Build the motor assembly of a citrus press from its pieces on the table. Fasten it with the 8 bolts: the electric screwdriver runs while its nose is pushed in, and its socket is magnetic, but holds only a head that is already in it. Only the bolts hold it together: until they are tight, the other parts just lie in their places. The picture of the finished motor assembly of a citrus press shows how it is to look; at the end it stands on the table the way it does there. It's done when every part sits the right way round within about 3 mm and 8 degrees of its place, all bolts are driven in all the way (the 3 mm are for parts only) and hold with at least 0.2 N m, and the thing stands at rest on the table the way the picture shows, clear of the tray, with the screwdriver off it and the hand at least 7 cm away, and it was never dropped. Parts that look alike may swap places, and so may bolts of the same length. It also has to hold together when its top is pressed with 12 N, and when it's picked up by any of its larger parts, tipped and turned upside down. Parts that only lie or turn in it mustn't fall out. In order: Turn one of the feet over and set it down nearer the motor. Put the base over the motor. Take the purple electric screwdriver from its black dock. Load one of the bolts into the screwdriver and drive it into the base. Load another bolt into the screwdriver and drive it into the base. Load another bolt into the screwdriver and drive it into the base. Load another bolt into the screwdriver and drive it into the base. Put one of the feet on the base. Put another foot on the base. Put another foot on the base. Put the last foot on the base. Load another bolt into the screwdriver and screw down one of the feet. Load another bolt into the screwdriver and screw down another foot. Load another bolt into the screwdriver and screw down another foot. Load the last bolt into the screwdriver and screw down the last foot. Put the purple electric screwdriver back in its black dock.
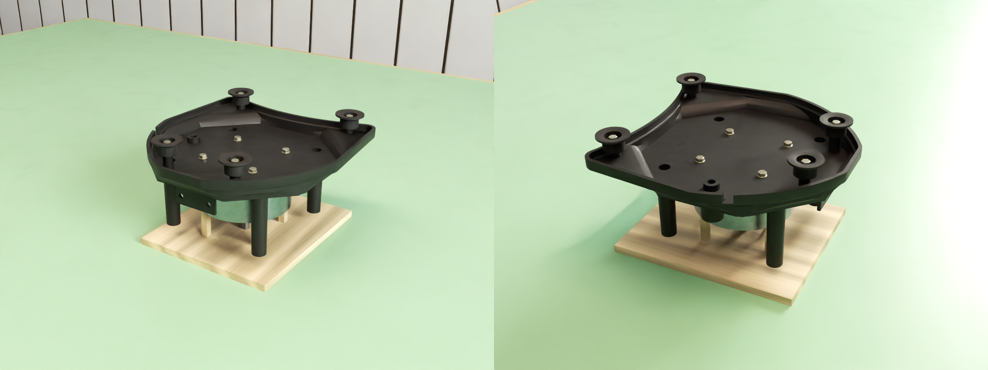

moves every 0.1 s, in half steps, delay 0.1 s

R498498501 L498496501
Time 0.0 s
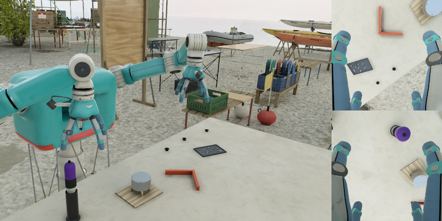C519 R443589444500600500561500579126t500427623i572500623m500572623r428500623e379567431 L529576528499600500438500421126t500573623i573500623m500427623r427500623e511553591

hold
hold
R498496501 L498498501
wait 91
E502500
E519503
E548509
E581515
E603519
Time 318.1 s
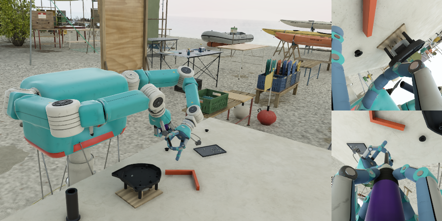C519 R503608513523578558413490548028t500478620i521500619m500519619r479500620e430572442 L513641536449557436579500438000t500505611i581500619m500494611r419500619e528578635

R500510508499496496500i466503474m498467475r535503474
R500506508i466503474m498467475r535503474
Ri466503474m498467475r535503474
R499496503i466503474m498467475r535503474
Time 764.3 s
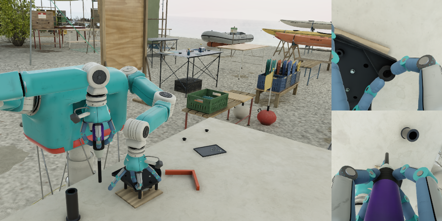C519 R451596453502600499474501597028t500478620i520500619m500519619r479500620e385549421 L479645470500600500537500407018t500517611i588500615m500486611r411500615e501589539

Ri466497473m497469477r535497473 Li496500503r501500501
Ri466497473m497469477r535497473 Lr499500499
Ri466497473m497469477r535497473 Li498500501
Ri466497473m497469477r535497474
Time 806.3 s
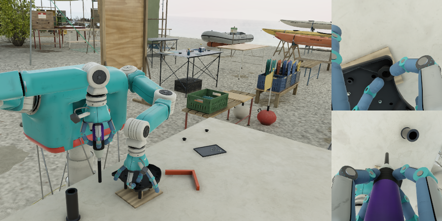C519 R451596453502600499474501597028t500478620i520500619m500519619r479500620e385549421 L479644470499600500461500408017t500515610i583500618m500484611r418500618e501587539

Ri466498473m496469477r535498473 Lt500502500m500498500
Ri466498473m496469477r535498474
Ri466498473m496469477r535498474 Lm500498500
Ri466498473m496469477r535498473 L498498501t500501500
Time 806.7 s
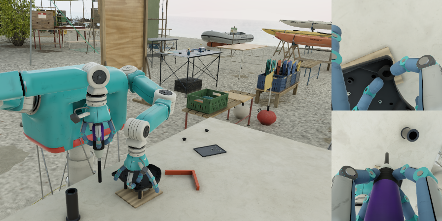C519 R451596453502600499474501597028t500478620i520500619m500519619r479500620e385549421 L479644470499600500461500408021t500517610i583500618m500483611r418500618e501587539

Ri466498473m496469477r536498473
Ri466498473m496469477r535498473
Ri466498473m496469477r535498474
Ri466498473m496469477r535498474
Ri466498473m496469477r535498473 Lt500501500
Ri466498473m496469477r536498473
Ri466498473m496469477r535498473 Lt500501501
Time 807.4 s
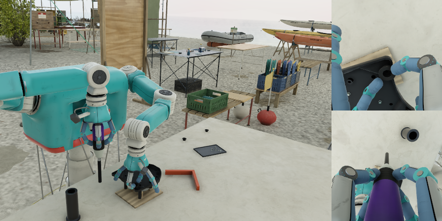C519 R451596453502600499474501597028t500478620i520500619m500519619r479500620e385549421 L479644470499600500461500408022t500518610i583500618m500482611r418500618e501587539

Ri466498473m496469477r535498474
Ri466498473m496469477r535498474
Ri466498473m496469477r535498473
Ri466498473m496469477r536498473 Lt500499500
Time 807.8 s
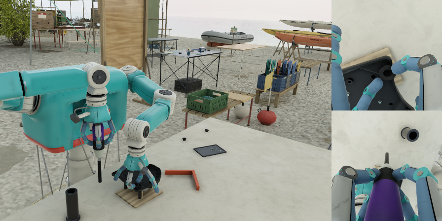C519 R451596453502600499474501597028t500478620i520500619m500519619r479500620e385549421 L479644470499600500461500408023t500518611i583500618m500482611r418500618e501587539

Ri466498473m496469477r535498473 L499500503
Ri466498473m496469477r535498474
Ri466498473m496469477r535498474
Ri466498473m496469477r536498473 Lt500501501i513500491m500504500r486500490
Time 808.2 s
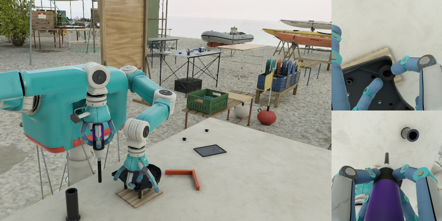C519 R451596453502600499474501597028t500478620i520500619m500519619r479500620e385549421 L479644470499600500461500408022t500518610i583500618m500482611r418500618e501587539

Ri466498473m496469477r536498473 Lm500505500
Ri466498473m496469477r535498473 Lm500505500
Ri466498473m496469477r536498473 Lt500499500m500502499r496500497
Ri466498473m496469477r536498473 Lt500497499i499500500m500503497r500500501
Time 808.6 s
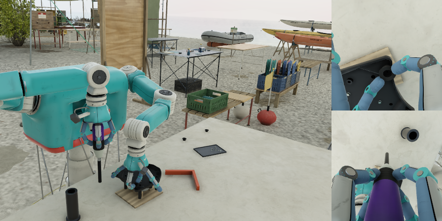C519 R451596453502600499474501597028t500478620i520500619m500519619r479500620e385549421 L479644470499600500461500408019t500518611i595500610m500486612r405500609e501587539

Ri466498473m496469477r536498473 Li497500503r503500502
Ri466498473m496469477r536498473 Li495500504r505500504
Ri466498473m496469477r536498473 Li495500504r505500504
Ri466498473m496469477r536498473 Li495500504r505500503
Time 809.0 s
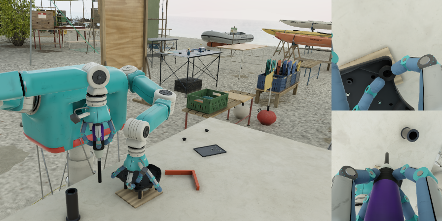C519 R451596453502600499474501597028t500478620i520500619m500519619r479500620e385549421 L479645470499600500461499408018t500518611i592500612m500486610r408500612e501587539

Ri466498473m496469477r536498473 Li495500503r505500504
Ri466498473m496469477r536498473 Lr505500503
Ri466498473m496469477r536498473 Li497500502
Ri466498473m496469477r536498473 Li497500502r504500503
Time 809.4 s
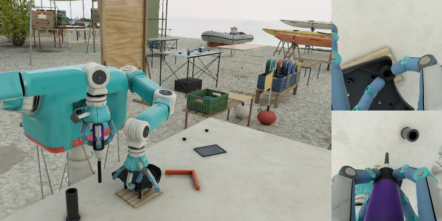C519 R451596453502600499474501597028t500478620i520500619m500519619r479500620e385549421 L479645470499600500461499408018t500518610i586500616m500486610r414500616e501587539

Ri466498473m496469477r536498473 Li497500502m500502499
Ri466498473m496469477r536498473
Ri466498473m496469477r536498473 Lt500497499r502500501
Ri466498473m496469477r536498473
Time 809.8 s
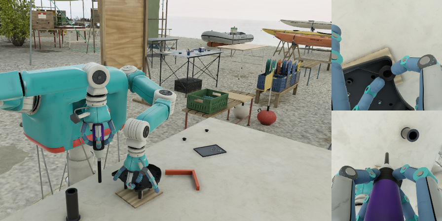C519 R451596453502600499474501597028t500478620i520500619m500519619r479500620e385549421 L479645470499600500461499408018t500518610i583500618m500486611r417500618e501587539

Ri466498473m496469477r536498473
Ri466498473m496469477r536498473
Ri466498473m496469477r536498473
Ri466498473m496469477r536498473
Ri466498473m496469477r536498473
Ri466498473m496469477r536498473
Ri466498473m496469477r536498473
Ri466498473m496469477r536498473
Ri466498473m496469477r536498473
Ri466498473m496469477r536498473
Ri466498473m496469477r536498473
Ri466498473m496469477r536498473
Ri466498473m496469477r536498473
Ri466498473m496469477r536498473
Ri466498473m496469477r536498473
Ri466498473m496469477r536498473
Ri466498473m496469477r536498473 Lt500497498
Ri466498473m496469477r536498473
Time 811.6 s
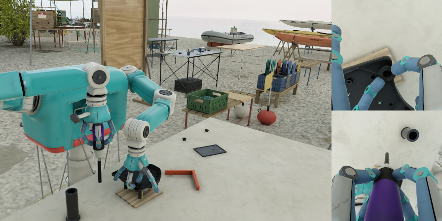C519 R451596453502600499474501597028t500478620i520500619m500519619r479500620e385549421 L479645470499600500461499408018t500517610i583500618m500486611r418500618e501587539

Ri466498473m496469477r536498473
Ri466498473m496469477r536498473 Lt500498499
Ri466498473m496469477r536498473
Ri466498473m496469477r536498473
Ri466498473m496469477r536498473
